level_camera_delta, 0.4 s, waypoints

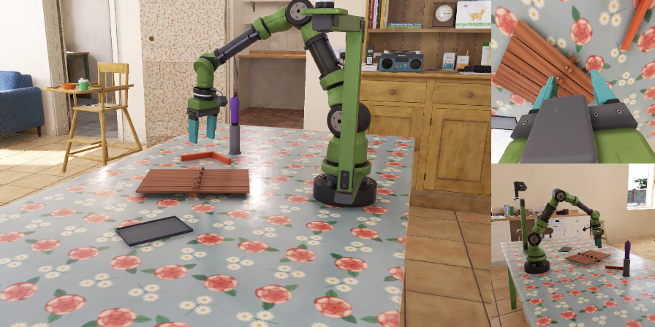R -133 301 1403, -8 99 9, 62 -2 78, 66. Camera 426, 0 27 96, 100 0 0

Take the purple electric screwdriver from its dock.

R519461587527564518500
